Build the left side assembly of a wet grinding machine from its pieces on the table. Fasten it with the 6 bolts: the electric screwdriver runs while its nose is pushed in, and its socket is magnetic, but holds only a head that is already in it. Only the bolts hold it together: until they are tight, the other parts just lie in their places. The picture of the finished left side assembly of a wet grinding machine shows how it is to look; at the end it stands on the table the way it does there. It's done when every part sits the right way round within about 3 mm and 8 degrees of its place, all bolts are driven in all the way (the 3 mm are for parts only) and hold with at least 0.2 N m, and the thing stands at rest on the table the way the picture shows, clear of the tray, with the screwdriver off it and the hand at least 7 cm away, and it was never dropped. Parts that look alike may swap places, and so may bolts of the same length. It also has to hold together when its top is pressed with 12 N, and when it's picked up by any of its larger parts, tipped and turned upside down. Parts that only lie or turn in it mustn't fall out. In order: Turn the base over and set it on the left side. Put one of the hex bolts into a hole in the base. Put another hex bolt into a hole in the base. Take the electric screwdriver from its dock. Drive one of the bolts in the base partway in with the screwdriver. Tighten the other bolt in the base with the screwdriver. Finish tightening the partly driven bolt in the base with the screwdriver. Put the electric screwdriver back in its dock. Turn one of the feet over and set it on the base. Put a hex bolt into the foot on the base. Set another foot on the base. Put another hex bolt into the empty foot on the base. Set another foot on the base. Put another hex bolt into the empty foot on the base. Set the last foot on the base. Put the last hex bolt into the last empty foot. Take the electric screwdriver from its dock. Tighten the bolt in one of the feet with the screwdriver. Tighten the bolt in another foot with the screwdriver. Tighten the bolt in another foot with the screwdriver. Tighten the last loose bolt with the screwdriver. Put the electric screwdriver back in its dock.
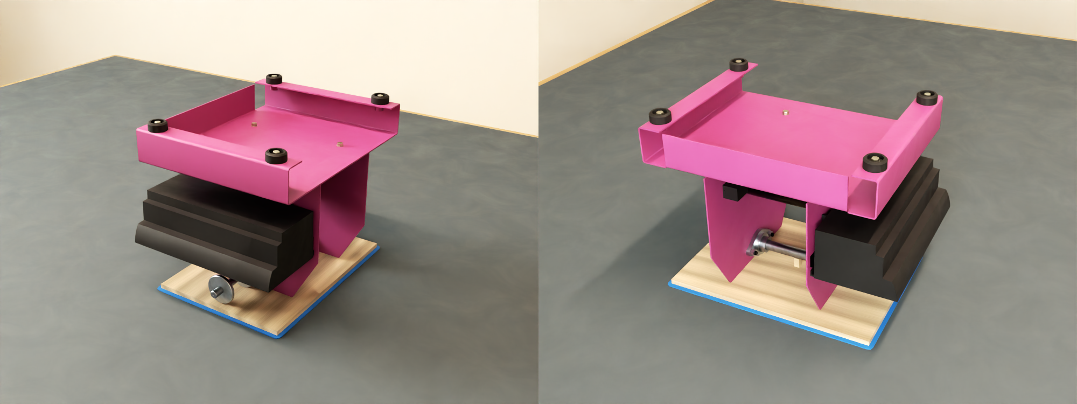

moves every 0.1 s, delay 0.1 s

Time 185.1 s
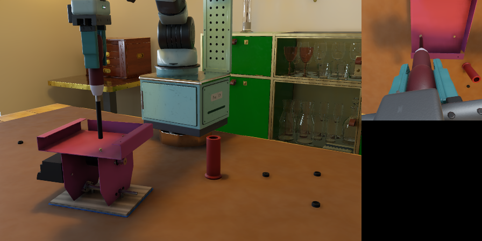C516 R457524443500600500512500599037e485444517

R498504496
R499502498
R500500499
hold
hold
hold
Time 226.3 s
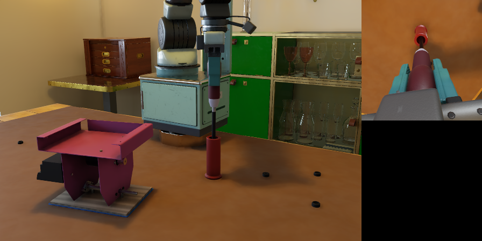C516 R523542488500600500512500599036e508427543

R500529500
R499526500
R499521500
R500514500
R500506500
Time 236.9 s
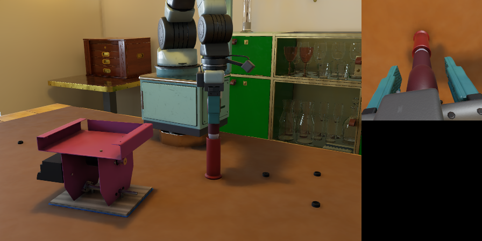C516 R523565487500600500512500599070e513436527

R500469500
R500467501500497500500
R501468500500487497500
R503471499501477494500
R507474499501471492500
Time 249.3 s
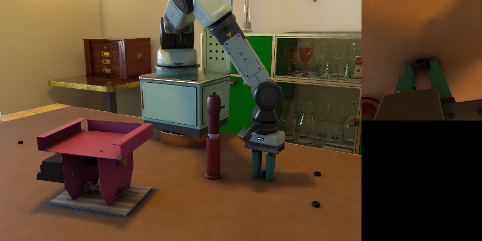C516 R557606483498600498580500440026e513480493

R501496501477500517500
R502496501477500518500
R502496501477500518500
R501497501477500517500e548523522
R500498502479500516500
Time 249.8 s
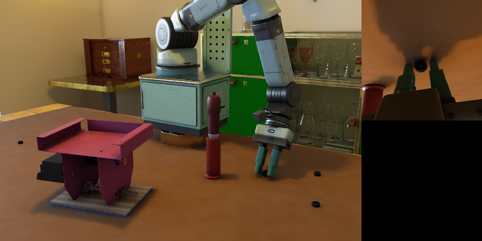C516 R557604483468585457580500440026e547478508

R501499502482500515500
R501499502486500512500
R500500501491500507500
R499500500495500504500
hold
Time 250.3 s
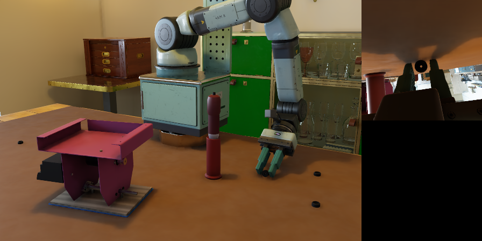C516 R558603484452560436580500440026e564490517

hold
hold
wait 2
R500501500500500500487
hold
hold
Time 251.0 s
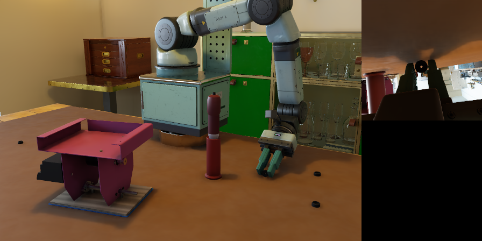C516 R557604483451558435580500440018e565491517

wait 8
R500499500501500499500
R500498501503500497500
R500498500508500494500
R500499499515500489500
R500501499519500486500
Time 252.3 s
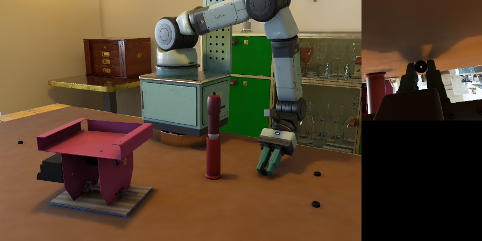C516 R558603484454564438580500440018e562488515

R501502500521500484500
R501503501521500484500
R500502501521500484500
R500502501521500484500
R500502500521500483500
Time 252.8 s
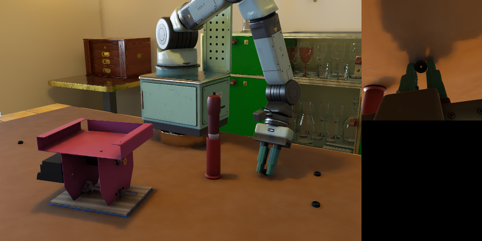C516 R558604484473590465580500440018e539475504

R501502500518500485500
R500501500515500489500
R500502500510500492500
R500504500505500495500
R501504500502500498500
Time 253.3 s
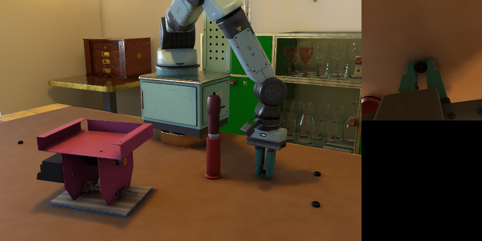C516 R558605484499600498580500440018e515478494

hold
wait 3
R499500500500500500516
hold
hold
hold
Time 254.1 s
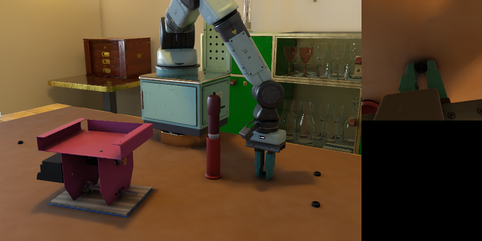C516 R558606484501600500580499440023e513479493

hold
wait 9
R500501500
R500502500
R500502500
R500502500
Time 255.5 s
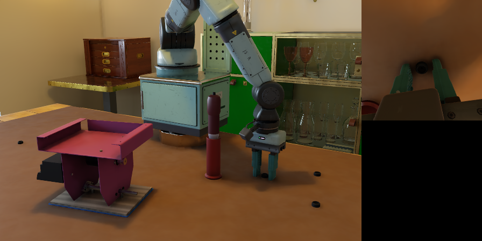C516 R558606484501600500580499440034e513480493

R500500500
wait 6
R500500500500500500479
hold
hold
hold
hold
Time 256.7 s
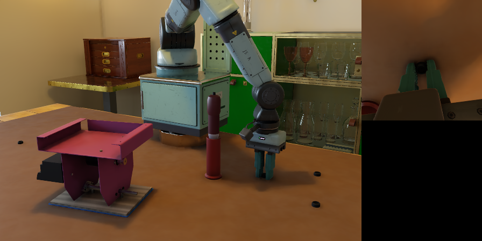C516 R558607484500600500580499440018e513480493

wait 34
R499499500
R498489500500501500500
R497477500500503500500
R493466499500507501500
R487459498501510501500
R483455496501512500500
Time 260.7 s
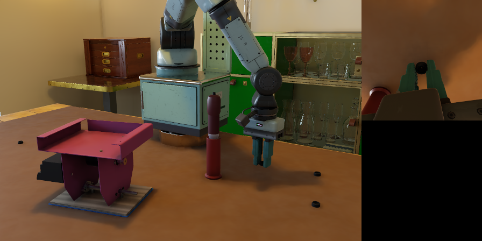C516 R555595484500600499575500434018e510472496

R481453496500513500500
R482453497500514500500
R483452497501515500500
R483452497501516500500
R483453495500516500500
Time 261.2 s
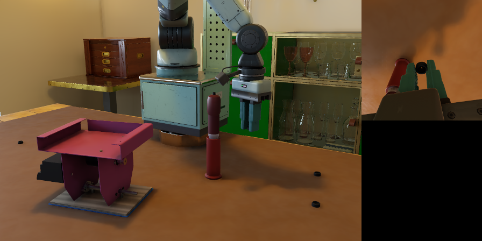C516 R546571482500600500558500419018e496453507

R480453494500516500500
R477454493501517500500
R471459492501518500500
R465468493500518500500
R459478493500518500500
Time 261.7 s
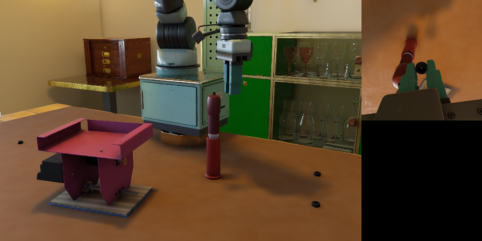C516 R534546479500600500529500404018e486439524

R454487492500518501500
R451494490500518501500e481497512
R450500488500517500500
R452508489500516500500
R453514490500516500500
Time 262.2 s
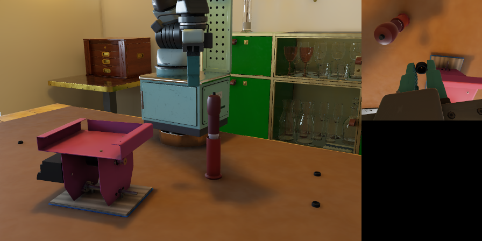C516 R509540473500600500496500400018e477435532

R454521490500515500500
R457526490500513501500
R464527492500511501500
R473523494500509500500
R484520497499505500500
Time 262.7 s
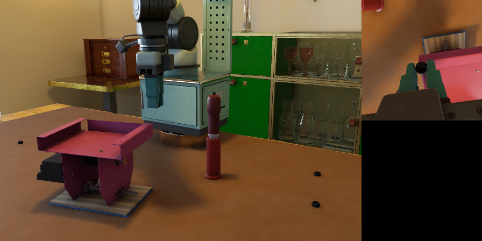C516 R484553468500600500468500405018e467441528

R493517499
R498511499500501501500
R500504499
R501501500
hold
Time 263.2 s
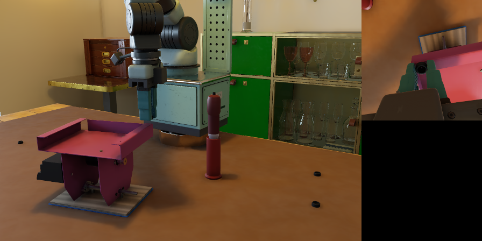C516 R481559467500600500464500407018e465445525

R500500500
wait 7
R499502501
R498503502
R498504501
R497504501
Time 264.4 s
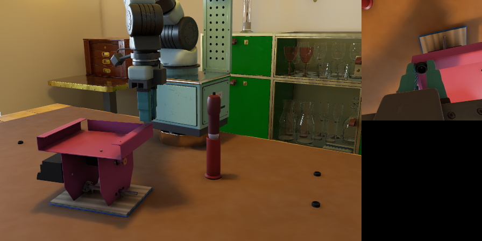C516 R481560467500600500464500407018e465445525

R496504501
R496504501
R498504501
R499504500
R499503500
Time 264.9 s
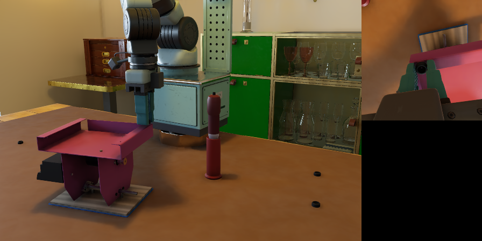C516 R479562468500600500464500407018e464446524

R498502499
R499502499
R500502500
R500502500
R500500500
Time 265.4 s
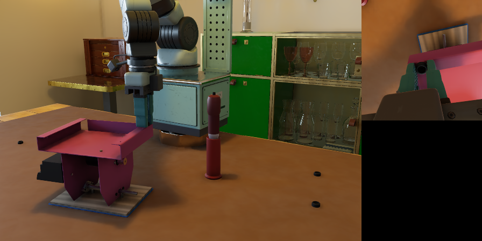C516 R479563468500600500464500407018e464447523

hold
hold
hold
hold
hold
R500500500500500500515
R500500500500500500512
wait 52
R499498501
R497489503501502500500
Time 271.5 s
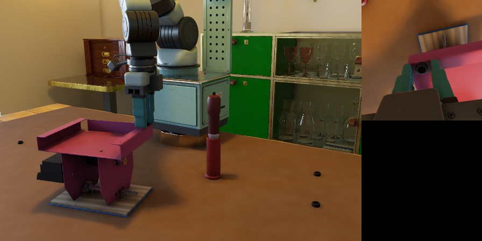C516 R479563468500600500464500407030e464447523

R493481508503506500500
R480485519505511500500
R468495530507516500500
R463499534509519500500
R462500534510520501500
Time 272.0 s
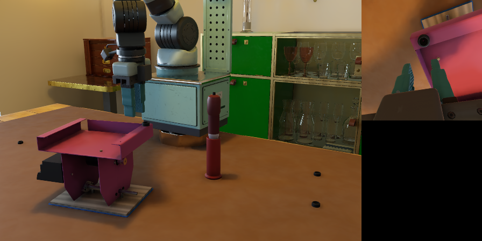C516 R470557476500600507450506414030e462442530

R464500533511521501500
R463501534512522501500
R462503535512522501500
R461504537513522500500
R461507538513523500500
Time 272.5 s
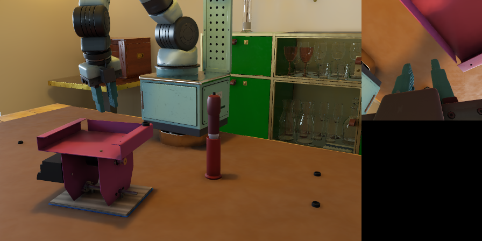C516 R449558494505596526420520443030e455443535

R463510538513524501500
R466511540514523501500
R469510541515523500500
R470511543515523500500
R473513544515523500500e474522507
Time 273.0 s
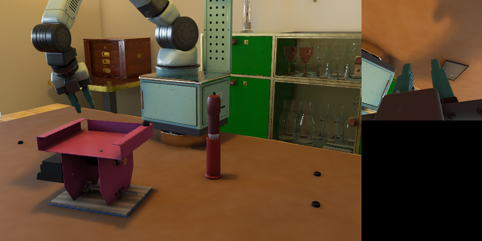C516 R430563516521587545405528490030e444451537

R478513544515522500500
R482513543515521499500
R484514544515521499500
R486517545515520499500
R490521545515519499500
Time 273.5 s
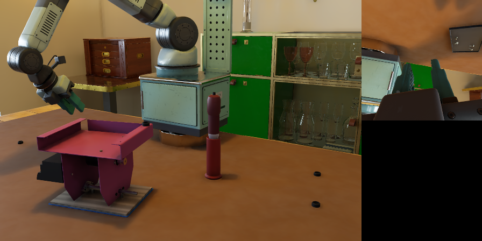C516 R417570540543572554411525538030e430463541

R493525545515518498500
R497525542514517498500
R499526542513516498500
R500527540512514499500
R500528541512514498500
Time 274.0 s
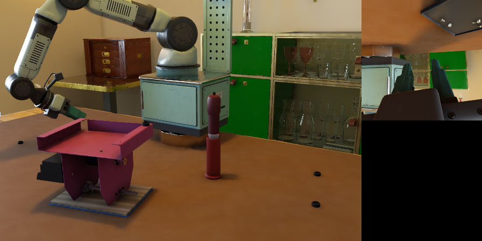C516 R414583564564556553430513571030e418481546

R500526537511512498500
R501524530508509498500
R501522519505506499500
R501518508503503500500
R501510502
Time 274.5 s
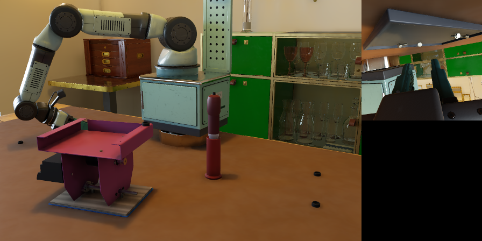C516 R414597581576544547447501585030e411500554

R501504501
hold
hold
hold
hold
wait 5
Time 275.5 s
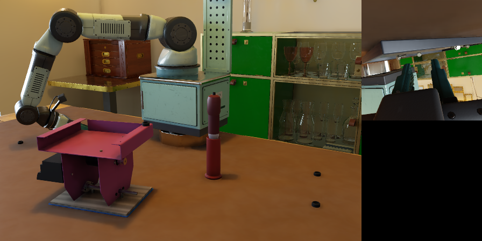C516 R414599582576544547447500585030e410503555

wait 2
R500500500500500500482
R500500500500501500500
R500501500
R500501500500501500500
R501501500
R500502500
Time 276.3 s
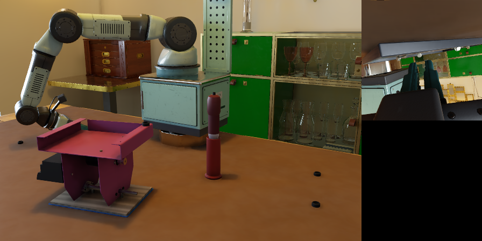C516 R414600582577544546448500586012e410503555

R500504501
R500505501
R500506501500501500500
R500505500
R501503499
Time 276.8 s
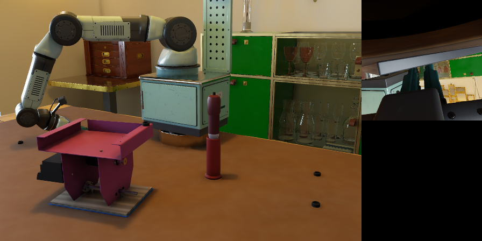C516 R414602582577544546449500586012e410505556

R500502499
R500502500
R500502500
R500500500
hold
hold
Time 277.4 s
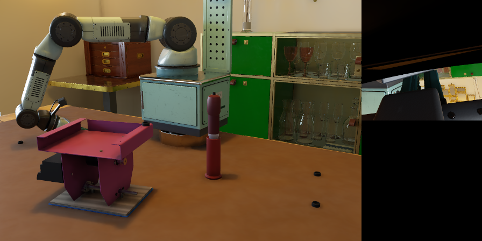C516 R415603582577544546449500586012e410506555

hold
hold
hold
R500500500500500500488
hold
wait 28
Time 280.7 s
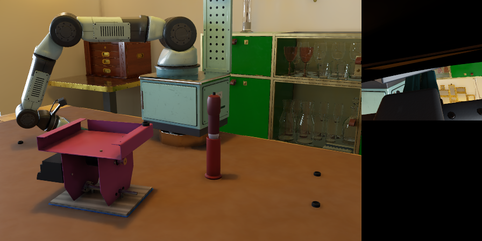C516 R415603582577544546449500586006e410506555

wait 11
R500494498
R500482495499500501500
R499477484498500504500
R498479468497501507500
R499483457495502508500
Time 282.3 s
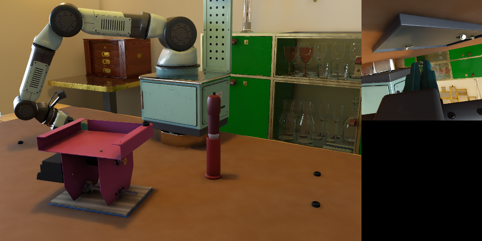C516 R414596577575549544449499586006e411498554

R500485451494502509500
R502484448494502510500
R503483449494502510500
R506483450494502511500
R510486452494502511500
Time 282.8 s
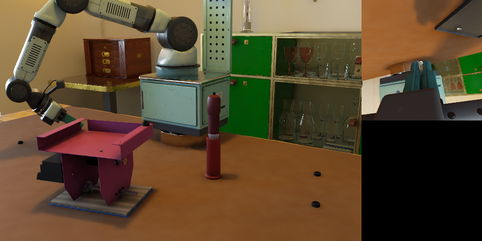C516 R415587553567564537452500588006e418482545

R514486454494502512500
R517483453494502512500
R519481455494502512500
R521481456493502513500
R523482458493503513500
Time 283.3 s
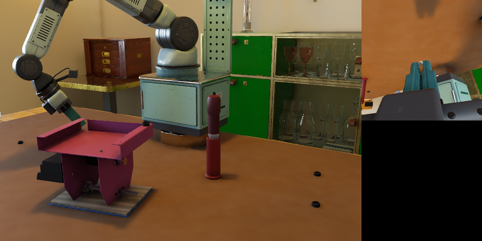C516 R423579527552581527455499589006e432464537

R524483462494503513500
R526483462494502513500
R528482462494502513500
R530481463494502513500
R530481464494502512500
